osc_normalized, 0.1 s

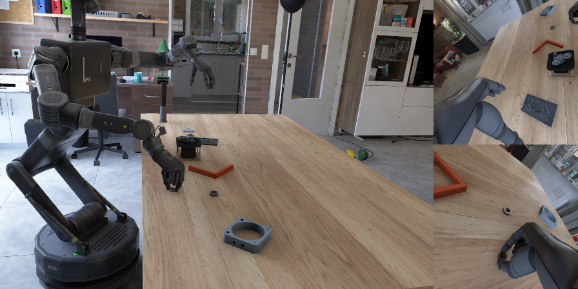R 649 -333 15, 0 0 -100, 100 -1 0, 6, tips 15 31 124, 16 60 126, 6 43 72, -10 41 63, -21 39 57. L 489 284 275, 0 -1 -100, -94 34 0, 96, tips 15 12 123, 21 -106 124, 4 -106 125, -13 -107 122, -28 -104 102. Base. Camera 1132 -1343 536, -30 90 -31, 94 33 5

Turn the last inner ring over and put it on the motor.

[0.000, 0.000, 0.000, 0.000, 0.000, 0.000, 1.00, 0.003, 0.007, -0.006, 0.000, 0.000, 0.000, 0.000, 0.000, -0.006, 0.000, 0.000, 0.000, 0.000, 0.000, 0.000, 0.000, 0.000, 0.000, 0.000, 0.000, 0.000, -1.00, 0.000, 0.000, 0.000, 0.000, 0.000, 0.000, 0.000, 0.000, 0.000, 0.000, 0.000, 0.000, 0.000, 0.000, 0.000, 0.000, 0.000, 0.000]
